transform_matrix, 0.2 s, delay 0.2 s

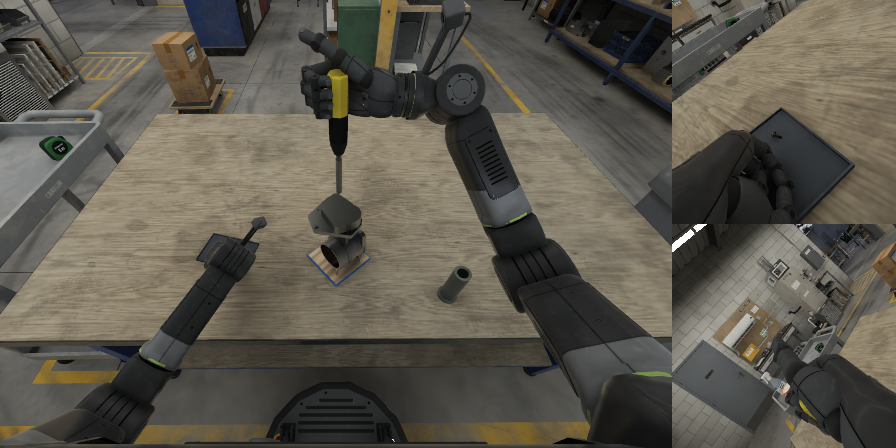R 449 49 1235, -57 82 0, 82 57 1, 0, tips 66 95 80, 22 47 75, 5 44 75, -11 43 75, -29 45 74. L 466 273 758, 19 -10 -98, -50 -87 -1, 0, tips 18 -41 105, 19 -55 107, 6 -45 63, -10 -43 56, -22 -42 51. Base. Head 0 50. Camera 78 0 1412, 63 0 -78, 0 -100 0
right matrix: -0.010 0.822 -0.569 0.449 -0.004 0.569 0.822 0.049 1.000 0.011 -0.002 1.235; gripper: 0.000; thumb: 0.066 0.095 0.080; index: 0.022 0.047 0.075; middle: 0.005 0.044 0.075; ring: -0.011 0.043 0.075; little: -0.029 0.045 0.074
left matrix: 0.844 -0.501 0.194 0.466 -0.491 -0.866 -0.097 0.273 0.216 -0.014 -0.976 0.758; gripper: 0.000; thumb: 0.018 -0.041 0.105; index: 0.019 -0.055 0.107; middle: 0.006 -0.045 0.063; ring: -0.010 -0.043 0.056; little: -0.022 -0.042 0.051
base: 0.000 0.000 0.000
head: 0.000 0.871

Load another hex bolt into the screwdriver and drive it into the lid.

right matrix: -0.014 0.822 -0.570 0.449 0.002 0.570 0.822 0.049 1.000 0.010 -0.009 1.236; thumb: 0.065 0.096 0.079; index: 0.023 0.047 0.071; middle: 0.005 0.044 0.071; ring: -0.011 0.044 0.071; little: -0.029 0.045 0.073
left matrix: 0.844 -0.501 0.194 0.466 -0.491 -0.866 -0.096 0.273 0.216 -0.014 -0.976 0.765; thumb: 0.019 -0.044 0.104; index: 0.020 -0.051 0.105; ring: -0.010 -0.042 0.057; little: -0.021 -0.042 0.051
